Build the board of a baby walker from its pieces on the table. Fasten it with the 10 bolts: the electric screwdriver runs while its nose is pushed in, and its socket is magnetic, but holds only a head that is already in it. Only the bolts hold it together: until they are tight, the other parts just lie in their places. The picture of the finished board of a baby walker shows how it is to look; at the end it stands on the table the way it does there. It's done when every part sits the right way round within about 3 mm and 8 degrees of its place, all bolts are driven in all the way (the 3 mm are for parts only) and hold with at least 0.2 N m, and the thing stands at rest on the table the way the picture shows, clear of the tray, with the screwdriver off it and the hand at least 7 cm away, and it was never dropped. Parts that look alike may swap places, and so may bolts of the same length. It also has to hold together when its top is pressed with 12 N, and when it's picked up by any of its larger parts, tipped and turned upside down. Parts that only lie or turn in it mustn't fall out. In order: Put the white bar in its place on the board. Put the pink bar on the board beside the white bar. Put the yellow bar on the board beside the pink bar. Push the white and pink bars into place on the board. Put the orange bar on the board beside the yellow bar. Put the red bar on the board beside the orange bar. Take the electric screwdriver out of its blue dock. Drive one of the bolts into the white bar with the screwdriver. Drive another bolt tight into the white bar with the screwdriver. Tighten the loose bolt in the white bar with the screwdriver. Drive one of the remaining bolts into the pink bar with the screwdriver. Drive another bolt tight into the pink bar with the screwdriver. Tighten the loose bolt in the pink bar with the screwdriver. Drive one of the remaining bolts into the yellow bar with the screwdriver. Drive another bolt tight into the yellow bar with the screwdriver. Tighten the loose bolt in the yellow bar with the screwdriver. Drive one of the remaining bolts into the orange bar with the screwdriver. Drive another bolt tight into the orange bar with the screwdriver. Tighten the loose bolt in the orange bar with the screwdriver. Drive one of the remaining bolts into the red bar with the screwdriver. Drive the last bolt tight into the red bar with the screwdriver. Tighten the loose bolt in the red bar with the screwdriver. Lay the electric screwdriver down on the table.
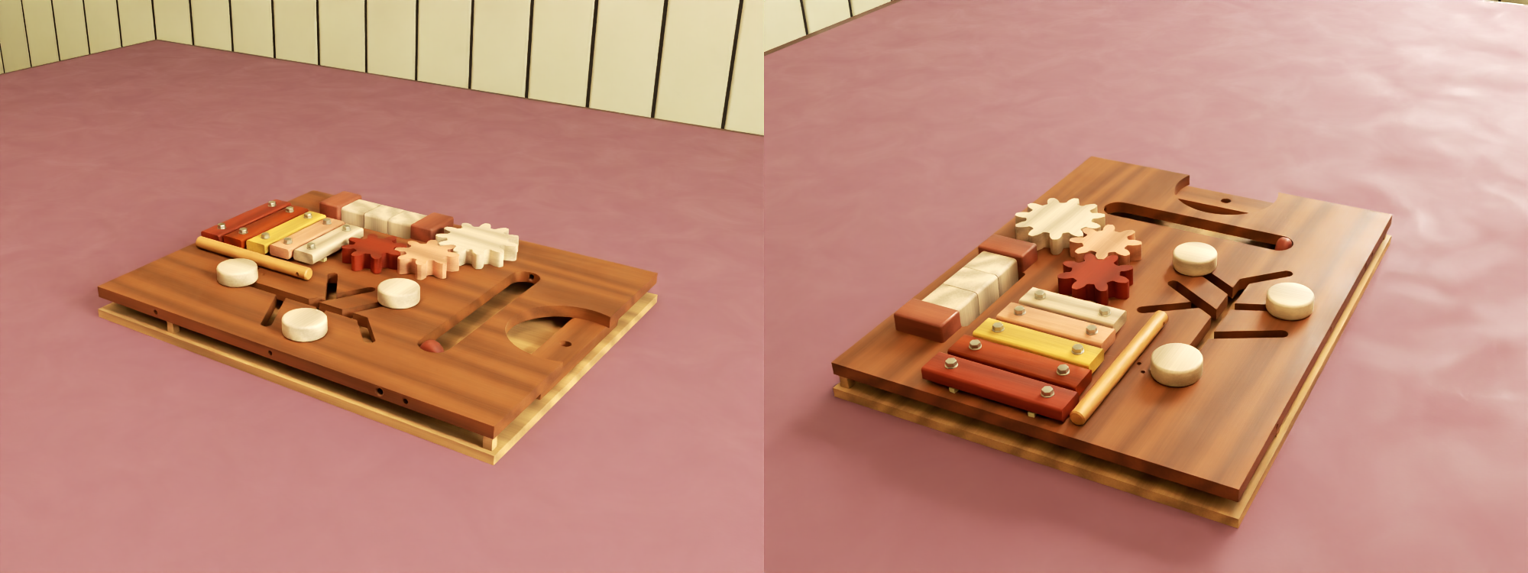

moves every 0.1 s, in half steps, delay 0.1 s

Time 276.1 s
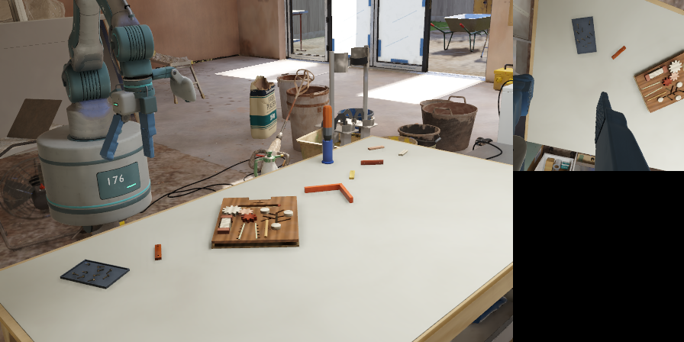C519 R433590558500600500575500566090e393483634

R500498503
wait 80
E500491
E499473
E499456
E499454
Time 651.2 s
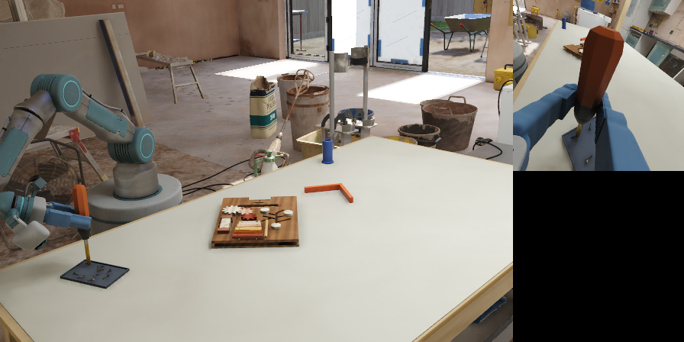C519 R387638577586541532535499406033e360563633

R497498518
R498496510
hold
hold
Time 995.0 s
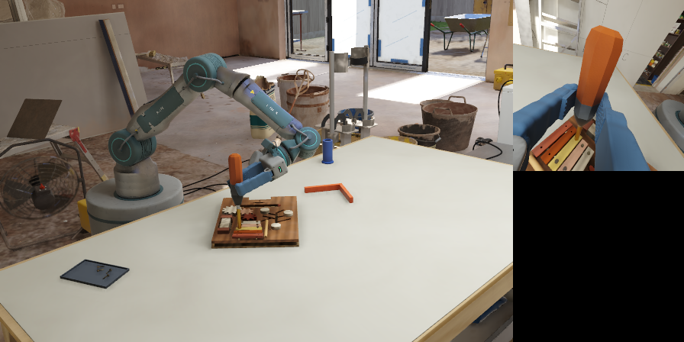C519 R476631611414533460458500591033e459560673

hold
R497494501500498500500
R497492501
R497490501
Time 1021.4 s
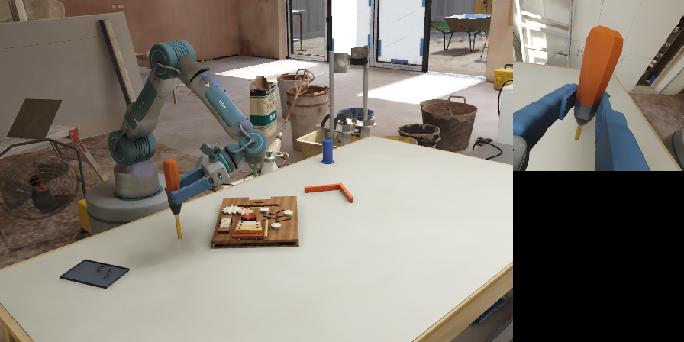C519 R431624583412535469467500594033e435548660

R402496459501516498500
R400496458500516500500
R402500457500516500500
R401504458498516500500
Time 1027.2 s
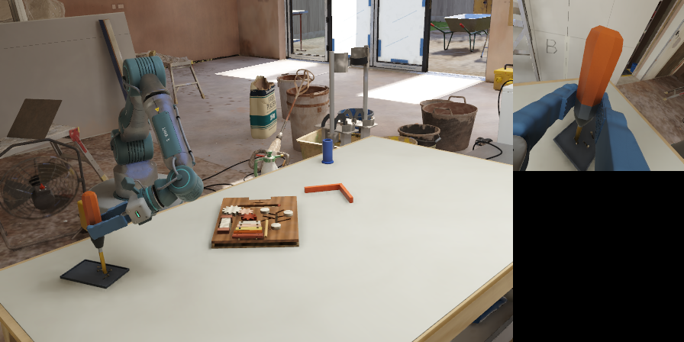C519 R391636565407536493492499600033e420556640

R507500509498520500500
R508500510498522500500
R506498510500516500500
R502502508500508502500
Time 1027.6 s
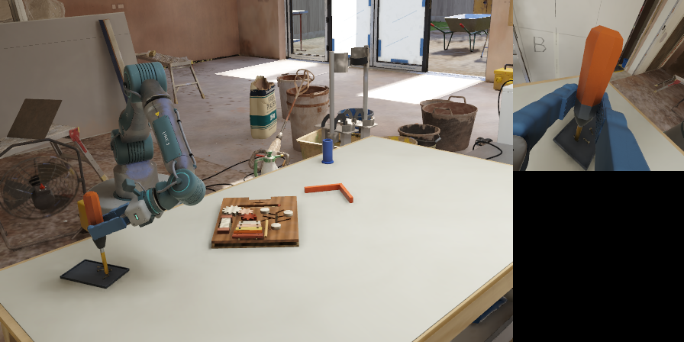C519 R393636567407537506506500600033e421561636

R500502504498504502500
hold
R500498502
R500498504
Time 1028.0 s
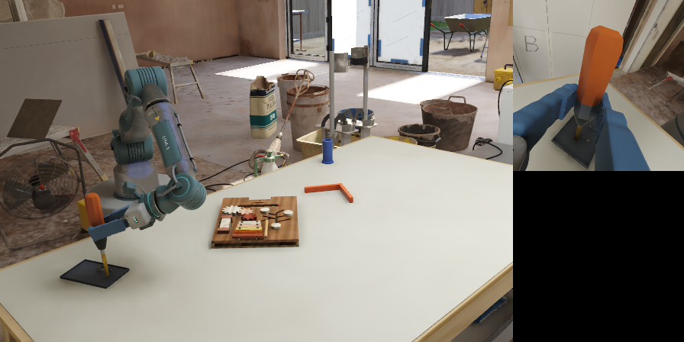C519 R393637567407536509509500600033e421562635

hold
R500498502
R500500502
R500496502
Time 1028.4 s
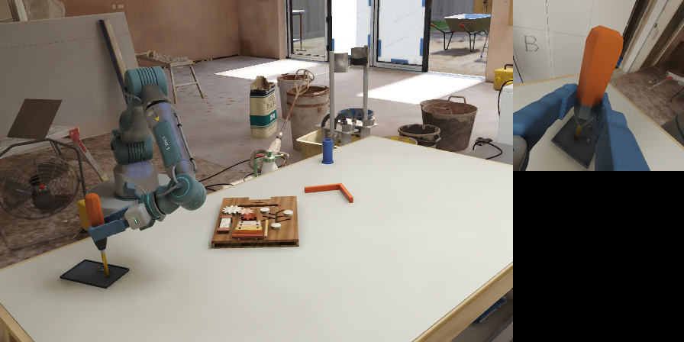C519 R393638567407536508509500600033e421562635

hold
hold
hold
hold
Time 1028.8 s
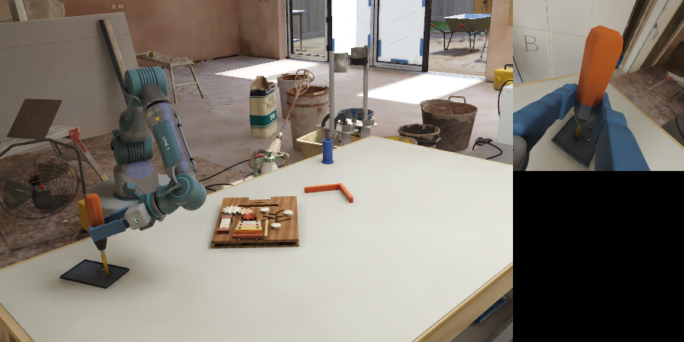C519 R393638567407536508509500600033e421562635

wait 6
R498498504
R490498505
R481496508
R473496508
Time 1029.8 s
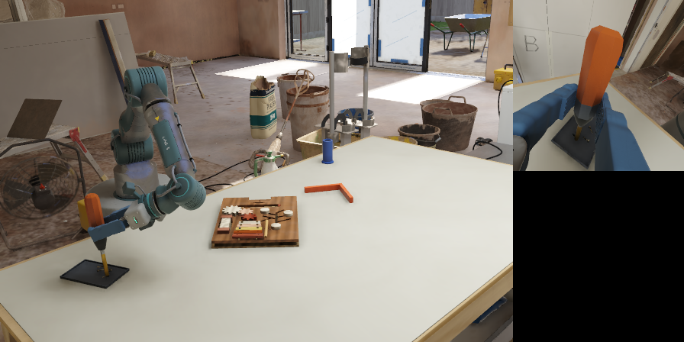C519 R392638567407536508509500600033e420561635

R471498509500500500500
R471498509
R471496511
R471496511
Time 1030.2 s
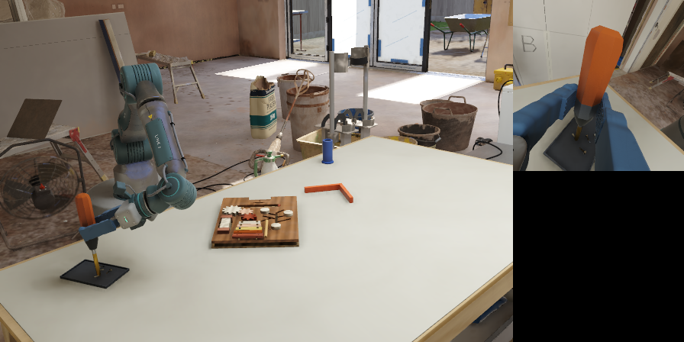C519 R385638569407537508509500600033e417559636

R471496509
R471498509
R471496511
R471496511
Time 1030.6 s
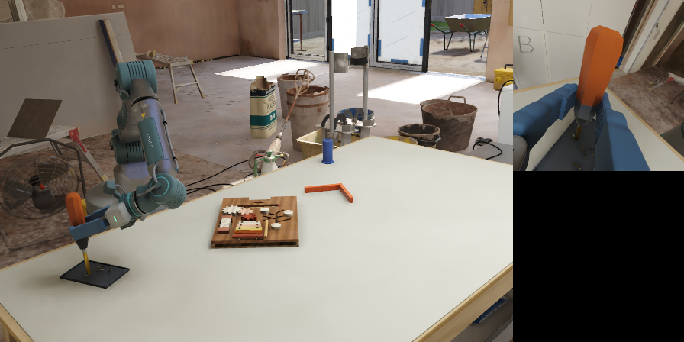C519 R379638570407537508509500600033e413557637

R471496509
R471496509
R471496511
R471496511
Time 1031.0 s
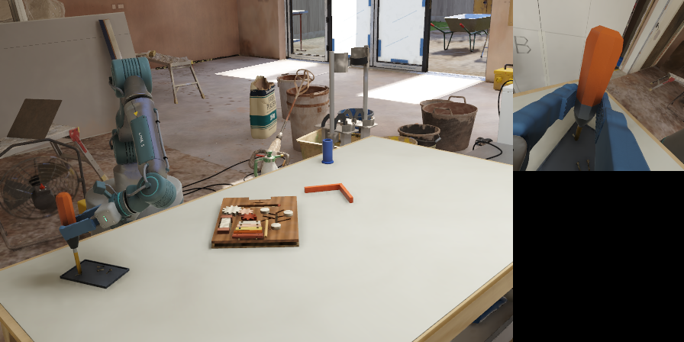C519 R372638572407537508509500600033e410555638

R471496509
R473496508
R477498508
R487496507
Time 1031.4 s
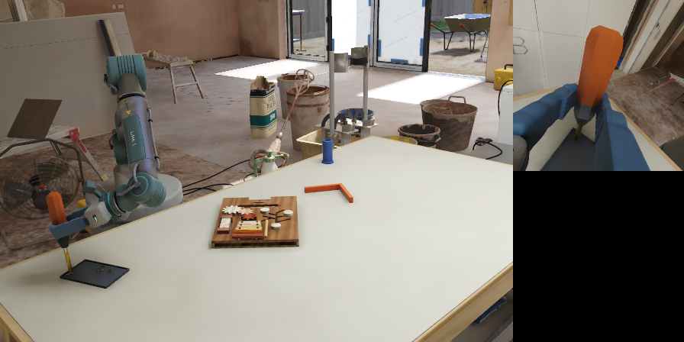C519 R366638573407537508509500600033e407553638

R494496505
hold
hold
hold
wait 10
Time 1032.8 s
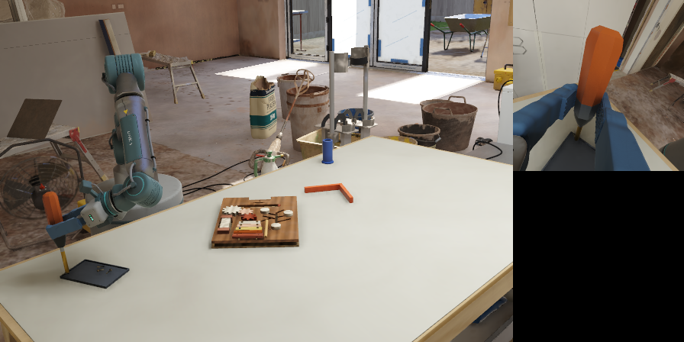C519 R365638573407537508509500600033e407553639

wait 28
R500496502
R500494502
R500490504
R501484506496504498500
R501482510494510497500
